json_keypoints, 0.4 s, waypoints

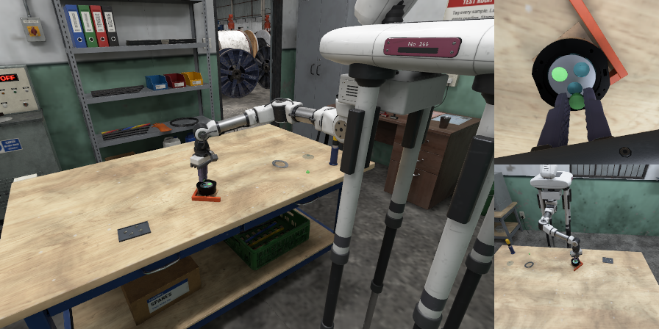R 766 320 86, 6 3 -100, -42 91 0, 18. Base. Camera -299 784 678, 75 -50 -42, -56 -83 -2
{"arm": {"points": [758.6, 316.1, 205.2, 774.1, 302.7, 85.5, 758.3, 336.8, 85.6]}, "base": [0.0, 0.0, 0.000]}

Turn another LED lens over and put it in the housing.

{"arm": {"points": [758.0, 315.2, 201.3, 769.6, 309.6, 81.5, 761.1, 328.0, 81.6]}, "base": [0.0, 0.2, 0.000]}
